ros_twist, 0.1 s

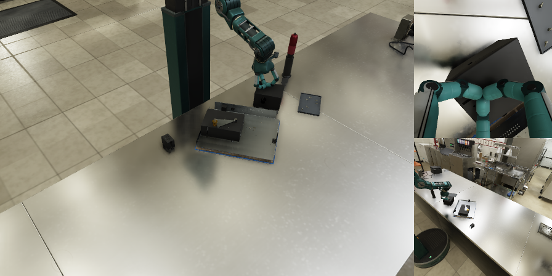R 419 15 70, 21 12 -97, 85 -52 12, 3, tips 0 -10 134, 8 4 134, -8 5 134. Base. Camera 1154 -1002 932, -54 48 -69, 67 74 0

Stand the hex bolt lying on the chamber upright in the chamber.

twist: {linear: {x: 0.000, y: 0.000, z: 0.000}, angular: {x: 0.00, y: 0.00, z: 0.00}}
gripper: {position: 0.009}
thumb: {thumb_x: 0.000, thumb_y: -0.010, thumb_z: 0.007}
index: {index_x: 0.000, index_y: 0.000, index_z: 0.000}
middle: {middle_x: 0.000, middle_y: 0.000, middle_z: 0.000}
cmd_vel: {linear: {x: 0.000, y: 0.000}, angular: {z: 0.00}}
